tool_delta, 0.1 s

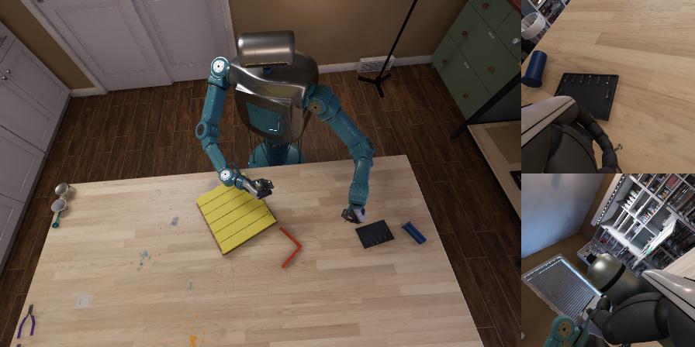R 7 908 407, 97 -9 22, 21 -7 -97, 0, tips 35 63 103, 20 37 69, 5 36 68. L 326 1097 313, -42 90 7, -82 -41 39, 0, tips 18 -40 106, 19 -53 107, 7 -45 63. Base. Camera 1157, -5 89 45, 100 6 0

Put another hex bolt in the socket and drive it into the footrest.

R510473491508507494500t499501499i502508488m500510489 L496548516474502519500t501497498i501503498m500500501 B500500500
